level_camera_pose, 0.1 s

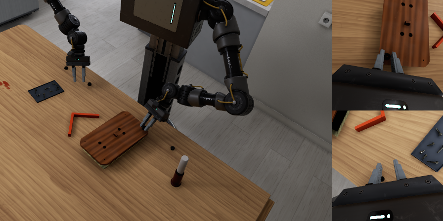R -247 1184 1227, 12 82 -56, -99 12 -5, 33. L 100 1159 945, -46 78 -42, -67 0 74, 19. Base. Camera 1250, 13 73 67, 99 -17 0
R438796557512582444401512495033 L525790486454578458433500574019 B500500500

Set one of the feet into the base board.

R430798568504580440401509506037 L525791486454578458433500574012
